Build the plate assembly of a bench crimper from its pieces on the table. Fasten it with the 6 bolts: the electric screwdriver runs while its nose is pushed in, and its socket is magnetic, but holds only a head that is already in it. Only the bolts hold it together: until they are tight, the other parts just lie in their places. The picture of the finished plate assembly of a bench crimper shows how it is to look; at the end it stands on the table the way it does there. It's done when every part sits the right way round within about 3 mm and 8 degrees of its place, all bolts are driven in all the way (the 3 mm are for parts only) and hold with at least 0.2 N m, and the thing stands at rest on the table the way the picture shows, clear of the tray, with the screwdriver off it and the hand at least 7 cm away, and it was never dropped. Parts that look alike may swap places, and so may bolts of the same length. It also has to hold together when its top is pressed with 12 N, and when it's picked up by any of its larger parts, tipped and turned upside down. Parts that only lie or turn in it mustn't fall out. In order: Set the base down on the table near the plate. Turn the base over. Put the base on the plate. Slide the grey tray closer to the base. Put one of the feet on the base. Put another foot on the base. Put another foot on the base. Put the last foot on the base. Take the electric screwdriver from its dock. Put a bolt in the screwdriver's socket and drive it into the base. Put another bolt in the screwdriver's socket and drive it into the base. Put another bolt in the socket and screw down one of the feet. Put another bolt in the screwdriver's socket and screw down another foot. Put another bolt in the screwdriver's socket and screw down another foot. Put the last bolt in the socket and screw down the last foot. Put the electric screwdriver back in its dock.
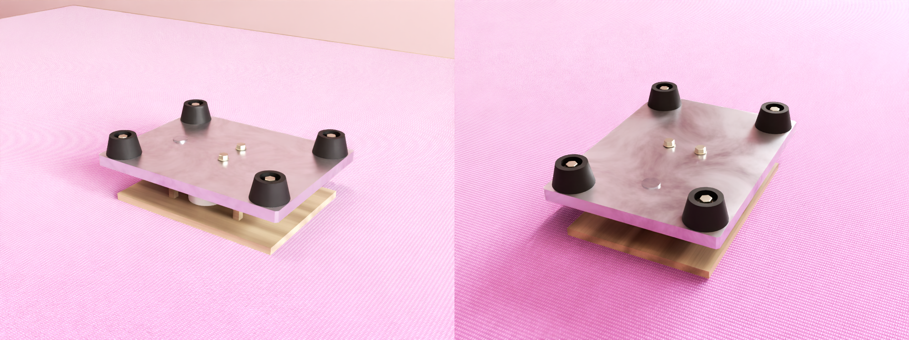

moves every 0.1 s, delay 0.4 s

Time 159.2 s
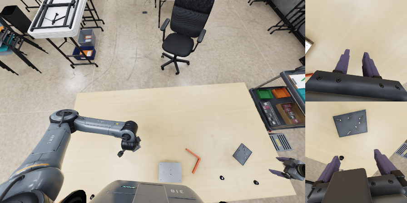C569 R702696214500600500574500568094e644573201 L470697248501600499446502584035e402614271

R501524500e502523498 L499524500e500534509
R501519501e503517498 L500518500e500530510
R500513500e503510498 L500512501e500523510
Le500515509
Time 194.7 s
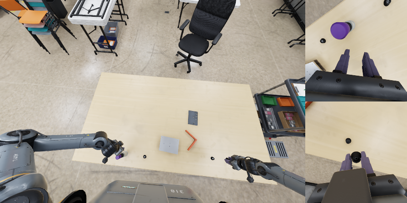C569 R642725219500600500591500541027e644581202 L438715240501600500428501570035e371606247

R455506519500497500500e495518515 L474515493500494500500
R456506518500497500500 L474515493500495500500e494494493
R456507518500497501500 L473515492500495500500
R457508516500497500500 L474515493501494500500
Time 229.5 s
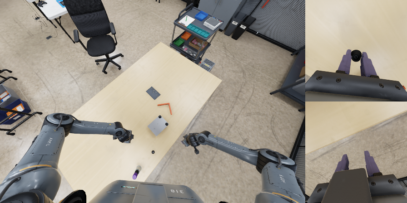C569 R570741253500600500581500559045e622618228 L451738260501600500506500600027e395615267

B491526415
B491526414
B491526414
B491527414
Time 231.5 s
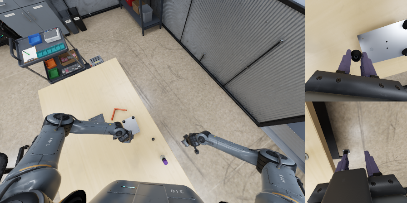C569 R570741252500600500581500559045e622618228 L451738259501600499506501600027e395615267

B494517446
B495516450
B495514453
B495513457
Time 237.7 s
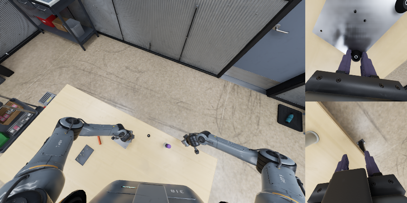C569 R570741253500600500581500559045e622618228 L450753260501600499506501600028e402623264

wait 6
L500498500
L500487500e495492505
L503476500500498500504
L514474501500489500500
L527478501500478500500
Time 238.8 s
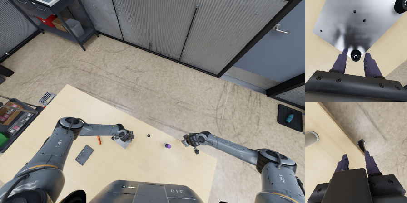C569 R570741253500600500581500559045e622618228 L450753260501600499506501600044e401623264

L538488501500470500500
L543497502500464500500e524520495
L545501502499462500500
L546501503500462500500
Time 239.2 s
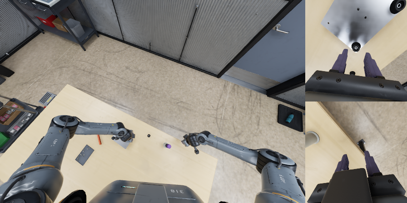C569 R570741253500600500581500559045e622618228 L454743260501600499494501600044e398619265

L545501503500462500500
L542502503500464500500
L534502503500471500500e527514491
L524502502500479500500
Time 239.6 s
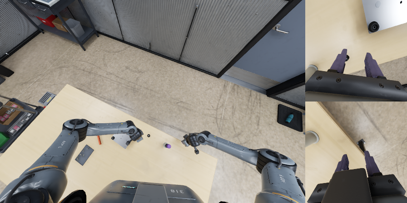C569 R570741253500600500581500559045e622618228 L473741261501600499443502582048e407627263

L512501502500489500500
hold
hold
hold
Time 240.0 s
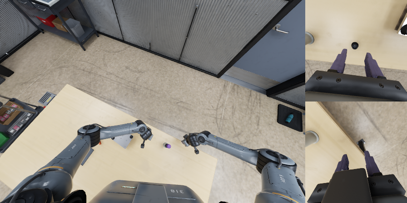C569 R570741253500600500581500559045e622618228 L490742262501600499411502546048e420636257

hold
hold
hold
hold
hold
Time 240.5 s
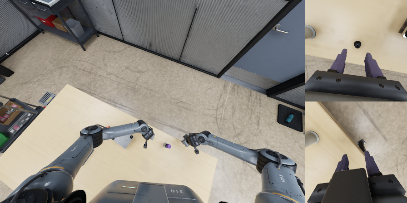C569 R570741253500600500581500559045e622618228 L491742262501600499408502540048e423637256

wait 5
L500501500
L498511501
L496522501501500500500
L497530500
L498535499
L499530499
L500521500
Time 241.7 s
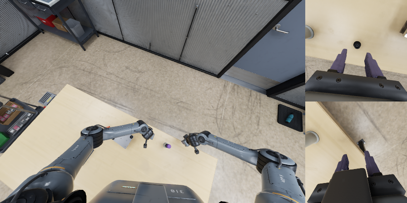C569 R570741253500600500581500559045e622618228 L491746263501600500408501540048e423637256

L500515501
L501512500e512501499
L500507500
hold
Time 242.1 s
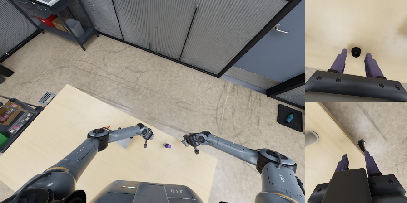C569 R570741252500600500581500559045e622618228 L490759263501600500409501540048e430640253

hold
L500500500500500500460
L500500500500500500460
L500500500500500500460
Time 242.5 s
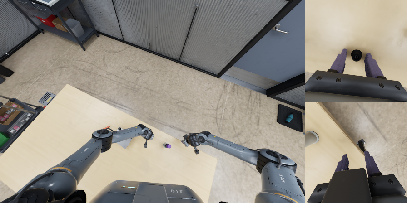C569 R570741253500600500581500559045e622618228 L490764263501600500409501540048e435641252

hold
hold
L500500499500500500465
hold
L500500500
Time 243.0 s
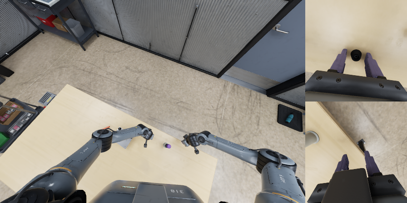C569 R570741253500600500581500559045e622618228 L490764263501600500409501540042e435641252

hold
hold
hold
hold
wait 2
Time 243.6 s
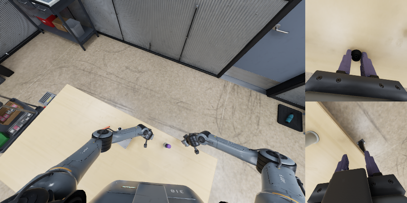C569 R570741253500600500581500559045e622618228 L490764263501600500409501540027e435641252

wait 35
R500500500500500500516
R500495500 L500492500
R500487500 L500479500
R500479501 L496467500
R500473501 L492459498499501500500e468490510
R499469501 L482460494499503500500
R499468500 L472468489500505500500
R500468498 L463480482500507500500
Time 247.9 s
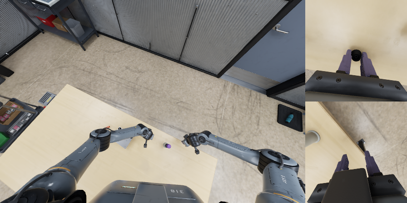C569 R570738252500600500581500559053e623617228 L490759263502600500409501540027e431640253

R501467499 L459489479500508501500
R501467500 L458495479500508501500e462484495
R500467500 L458498479500508500500
R500468500 L457499480499508500500
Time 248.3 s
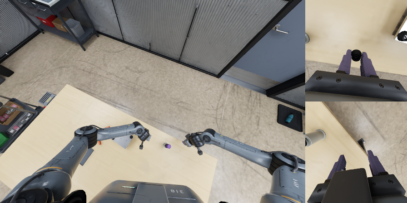C569 R570725253500600500581500559061e628611227 L483743260502600500410502544027e414635255

R500468500 L457499479499508500500
R500470500 L458499480500508500500e468480492
R500472500 L458499480500508500500
R500477501 L464499483500507500500
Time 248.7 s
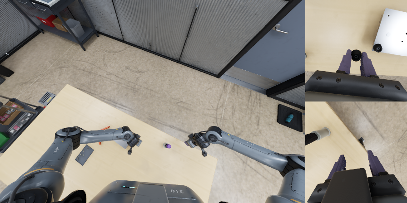C569 R570710252500600500581500559061e633604226 L464740251501600500416501555027e397629253

R500484501 L472499487500505499500
R501491501e501494505 L483499492500503500500
R500496500 L493499497
hold
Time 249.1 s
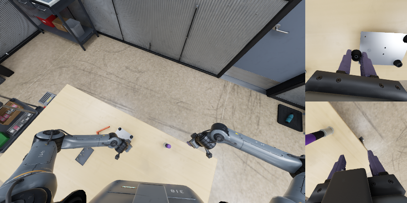C569 R570696252500600500581500559061e635599226 L445739242501600500424501565027e383621248

L500500500500500500500
hold
hold
hold
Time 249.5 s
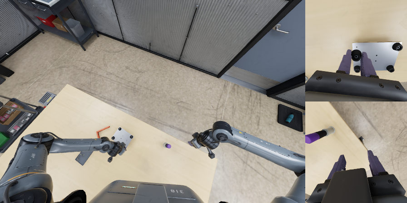C569 R570691253500600500581500559061e636596227 L437738238501600500428501569027e378617245

R498501501501499500500
R493501503502497501500
R488502505503495503500
R484502507504494503500
R480502508506492504500
R474502510508490505500e496511496
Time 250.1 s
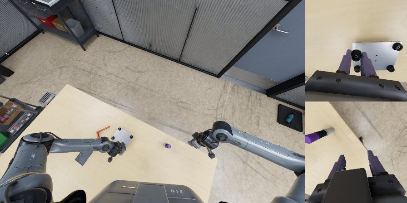C569 R570691253500600500581500559061e636596227 L437738238501600500428501569027e378617245

R471501512509488504500
R468499513510488504500
R467497514512488504500e494515495
R467495514513487503500
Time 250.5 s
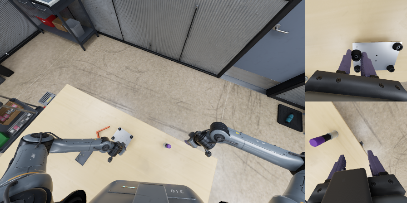C569 R563692256495600507575500567061e635598228 L437738238501600500428501569027e378617245

R466493514513488502500e492518493
R468491515513489500500e491519490 L500500501
R471490513513490499500e490519490
R475489512513491497500e490519489
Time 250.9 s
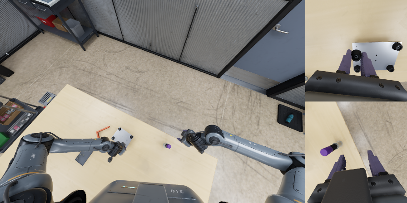C569 R550692261486597520561492579061e632605227 L437738238501600500428501569027e378617245

R480489510511493495500e489520488
R485488508509494494500e488520486
R489489505506495492500e487519485
R494491501503496491500e486518485
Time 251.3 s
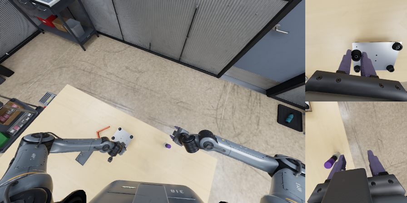C569 R536689267481592536547477585061e627614224 L437739238501600500428501569027e378617246

R498493498501496491500e487517485
R502495494498496490500e487516485
R504497488495497490500e486514485
R505499486493497492500e487512486
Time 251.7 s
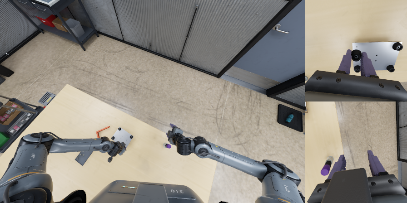C569 R529684270486588546535462585061e622623218 L437738238501600500428501569027e378617246

R506500483491496493500e487512484
R505502477489496494500e487511484
R505502477488496495500e488509485
R504502476488496497500e488507485
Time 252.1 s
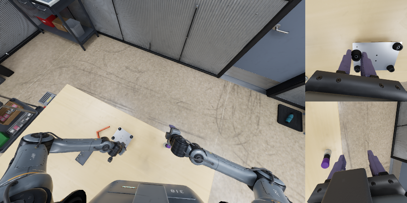C569 R529682267496591542525461588061e615630209 L437739238501600500428501569027e378617246

R502502476488496498500e489506486
R502502477488496499500e490506488
R501502479489496500500
R500501481491497501500e493503490
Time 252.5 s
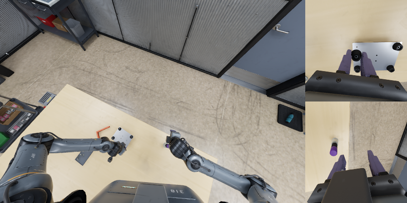C569 R532682257502597526517474595061e610635201 L437738238501600500428501569027e378617246

R499500484493498501500
R499500489495498501500
R499500492496498501500
hold
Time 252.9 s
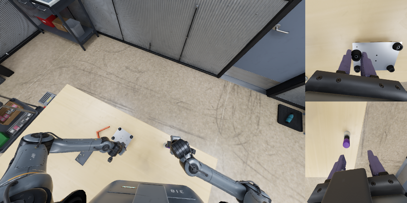C569 R532683247502600508510491599061e605638194 L437739238501600500428501569027e378617246

R500500499
hold
hold
hold
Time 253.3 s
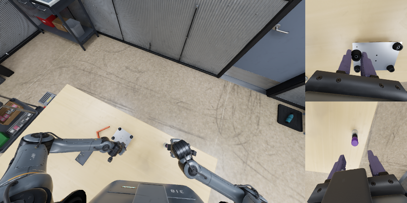C569 R532683242500600500507500600061e603639191 L437739238501600500428501569027e378617246

R500504500
R500516500e497501495
R500526499
R500528499
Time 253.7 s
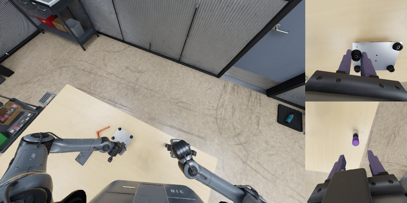C569 R532683241500600499507501600061e603639191 L437739238501600500428501569027e378617246

R500522500
R500511501
R500503501
hold
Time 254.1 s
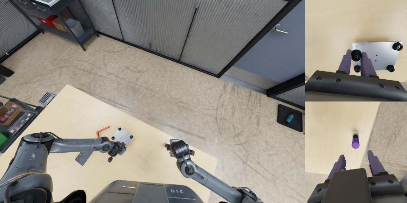C569 R532691241500600499507501600061e601639188 L437739238501600500428501569027e378617246

hold
hold
hold
hold
hold
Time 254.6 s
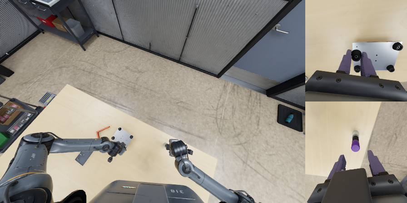C569 R532696241500600499507501600061e597640185 L437739238501600500428501569027e378617246

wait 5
R500502500
R498512500
R495523500
R495529500
R498531500
R500531500
R501530500
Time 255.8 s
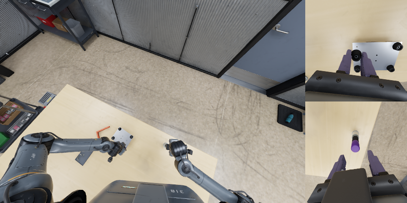C569 R532698241500600499507500600061e596641183 L437739238501600500428501569027e378617246

R501530500
R501529500
R501523500
R500517500
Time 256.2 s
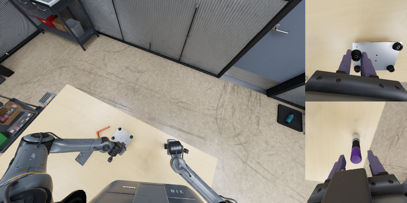C569 R531711241500600499507501600061e583643174 L437739238501600500428501569027e378617246

R500512499e487500496
R500509499
hold
hold
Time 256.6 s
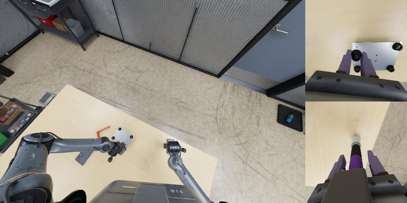C569 R531724241500600499507501600061e571643168 L437739238501600500428501569027e378617246

R500502499500500500460
R500502499500500500460
R500502499500500500460
hold
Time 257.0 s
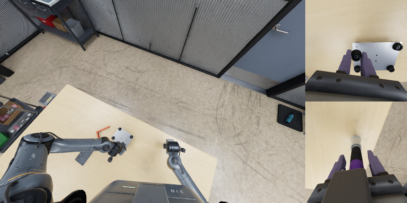C569 R531727241500600499507501600061e567643167 L437739238501600500428501569027e378617246

R500502499500500500460
R500502499500500500466
hold
hold
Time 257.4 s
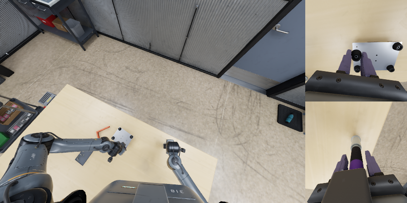C569 R531727241500600500507500600041e567643167 L437739238501600500428501569027e378617246

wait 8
R500501499
R500493500
R501483500
R501471501
R500464502
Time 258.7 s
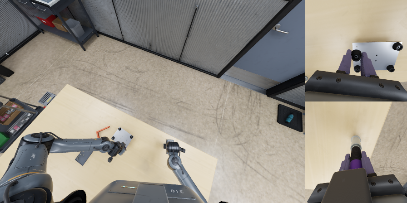C569 R531727241500600500507500600029e567643166 L437739238501600500428501569027e378617246

R499458502
R500454501
R507454501
R514459503e532492522
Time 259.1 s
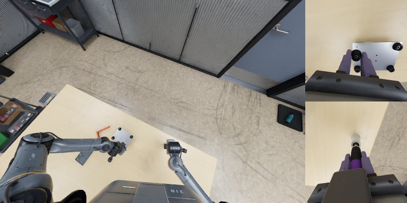C569 R531718241500600500507500600029e573643168 L437738238501600500428501569027e378617246

R527474507
R541491511
R546501511
R547504512
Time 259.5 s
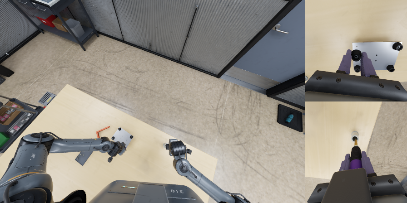C569 R533699242500600500507500600029e594641181 L437739238501600500428501569027e378617245

R547503513
R546501512e477505493
R539500510
R530500508
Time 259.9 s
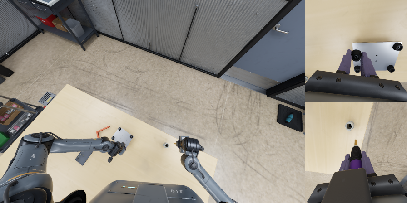C569 R550695246499600499507501600029e592639174 L437739238501600500428501569027e378617246

R516501504
R506500502
hold
hold
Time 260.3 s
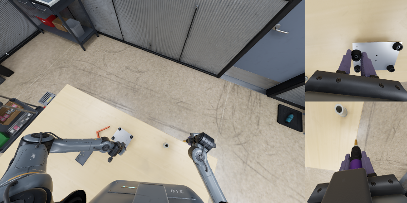C569 R568696251499600500507500600029e580641169 L437739238501600500428501569027e378617246

hold
hold
hold
hold
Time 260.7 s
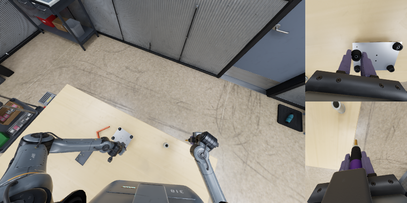C569 R571696252500600500507500600029e578642169 L437739238501600500428501569027e378617246

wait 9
L500510501
L499523502
L500528502e514513503
L500525501
L500518501
L500513500500500500517
L500507501
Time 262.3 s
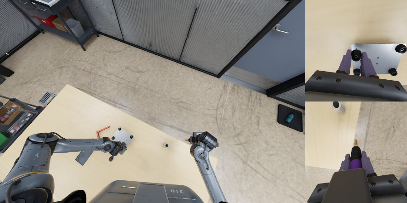C569 R571696252500600500507500600029e578642169 L437745239501600500427501569027e380619246

hold
hold
hold
hold
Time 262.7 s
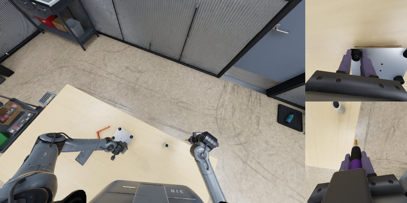C569 R571696252500600500507500600029e578642169 L437753239501600500428501569027e385624246

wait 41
R499499500
R495494500499500501500 L500497500
R489488502499500502500 L500492500
R476489504499500504500 L500487500
R463493505499500507500 L499485500
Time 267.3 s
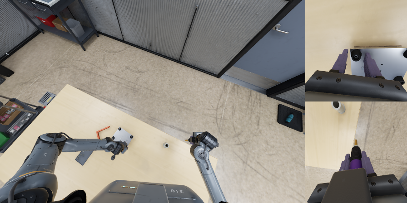C569 R571696252500600500507500600029e578642169 L437753239501600500428501569044e385624246

R456496506499500508500 L499483500
R455496505498500508500e488508513 L500481501500500500466e492489503
R455496505498500508500 L501481501
R455496505498500508500 L501482501
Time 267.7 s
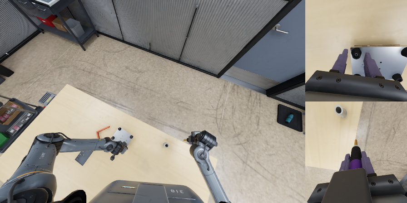C569 R565693253497600498507502600029e582642171 L437750239501600500428501569044e383622246

R455496505498500508500 L499484500
R457496505499500508500e478507511 L500487500
R464496504499500507500 L501490500
R474497503499500505500 L500492499
